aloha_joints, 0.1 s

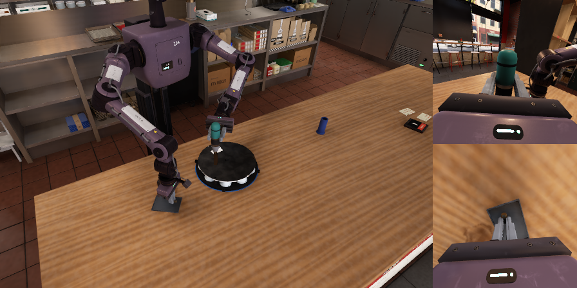R joints 86 44 -115 63 -64 11 -93, 558 -373 29, -1 2 -100, 42 -91 -3, 5. L joints 70 20 -98 85 22 -7 -107, 617 -176 285, 56 -82 4, -83 -56 1, 36. Torso joints 717. Base. Camera 1197 -748 928, -55 54 -64, 70 71 0
[1.228, 0.350, -1.712, 1.478, 0.377, -0.118, -1.868, 0.32, 1.507, 0.771, -2.001, 1.098, -1.122, 0.194, -1.628, 0.04, 0.717, 0.000, 0.000, 0.000]

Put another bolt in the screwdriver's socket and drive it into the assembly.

[1.210, 0.342, -1.722, 1.459, 0.396, -0.105, -1.879, 0.01, 1.504, 0.872, -1.944, 1.240, -1.049, 0.134, -1.606, 0.00, 0.728, 0.000, 0.000, 0.000]
